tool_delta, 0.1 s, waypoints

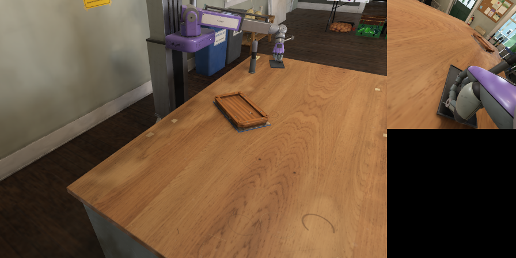R 623 694 1812, 10 99 -3, -33 1 -94, 0, tips 18 43 102, 20 54 102, 7 33 71, -8 29 64, -17 31 57. Base. Camera 698, -1 58 82, 100 2 0

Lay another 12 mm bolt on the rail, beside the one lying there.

R500500500500500500501t501503499i501497498m501500502r499500501l501500502 B499500500
